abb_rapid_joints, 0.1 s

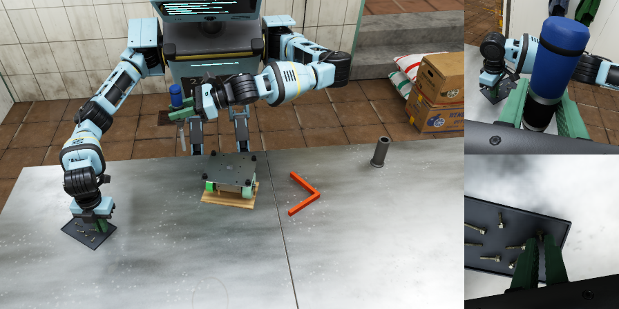R joints 100 33 -53 52 60 -97 19, 659 -381 22, 0 0 -100, 14 99 0, 9. L joints 133 24 -90 97 -40 24 -42, 514 -126 331, 3 -97 -25, -100 -3 0, 31. Torso joints 329. Base. Camera 1383 -7 948, -74 3 -67, 7 100 -3
T_ROB_R: MoveAbsJ [100.1,33.4,-52.9,52.3,60.5,-96.8,19.3], vmax, fine, tool0;
T_ROB_R: g_MoveTo 9.1;
T_ROB_L: MoveAbsJ [133.1,24.0,-90.0,96.8,-40.4,23.5,-41.7], vmax, fine, tool0;
T_ROB_L: g_MoveTo 31.5;
Set_torso [329.2];
Set_base [0.0,0.0,0.0];

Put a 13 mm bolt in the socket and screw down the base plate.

T_ROB_R: MoveAbsJ [99.6,33.3,-52.9,52.2,60.3,-96.1,19.2], vmax, fine, tool0;
T_ROB_R: g_MoveTo 9.6;
T_ROB_L: MoveAbsJ [133.2,24.0,-90.0,96.8,-40.4,23.5,-41.7], vmax, fine, tool0;
T_ROB_L: g_MoveTo 0.4;
